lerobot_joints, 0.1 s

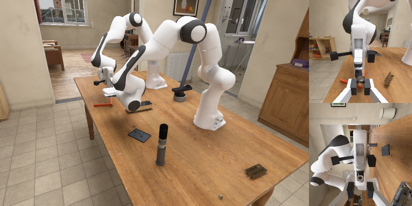R joints -16 31 33 125 94 70 -64, 552 -35 200, 0 100 0, 0 0 -100, 22. L joints 6 27 12 125 102 78 -154, 547 14 200, 0 -100 0, -100 0 0, 12. Camera 879 1028 630, -47 -76 -45, -87 50 6
{"right_j1.pos": -16.4, "right_j2.pos": 31.2, "right_j3.pos": 33.1, "right_j4.pos": 125.2, "right_j5.pos": 93.7, "right_j6.pos": 69.5, "right_j7.pos": -64.4, "right_grip.pos": 28, "left_j1.pos": 6.1, "left_j2.pos": 27.1, "left_j3.pos": 11.8, "left_j4.pos": 125.2, "left_j5.pos": 102.5, "left_j6.pos": 77.7, "left_j7.pos": -154.1, "left_grip.pos": 15}

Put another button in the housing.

{"right_j1.pos": -16.4, "right_j2.pos": 31.6, "right_j3.pos": 33.2, "right_j4.pos": 124.9, "right_j5.pos": 93.9, "right_j6.pos": 69.8, "right_j7.pos": -64.7, "right_grip.pos": 28, "left_j1.pos": 6.1, "left_j2.pos": 27.1, "left_j3.pos": 11.8, "left_j4.pos": 125.2, "left_j5.pos": 102.5, "left_j6.pos": 77.7, "left_j7.pos": -154.1, "left_grip.pos": 1}
